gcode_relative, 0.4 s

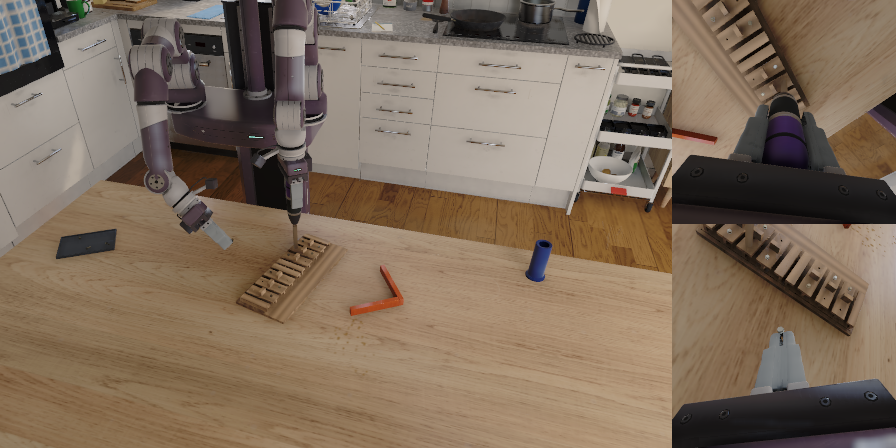R 447 84 72, 6 70 -71, 85 33 40, 2. L 365 247 177, 1 0 -100, -83 -56 0, 36. Base. Camera 1396 602 876, -79 -19 -58, -23 97 0

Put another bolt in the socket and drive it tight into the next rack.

T1 G91 G1 X-7.0 Y85.7 Z-0.5 A4.2 B18.7 C-12.7 S0.4
T2 G91 G1 X-0.1 Y0.3 Z-0.1 A0.0 B0.0 C0.0 S25.6
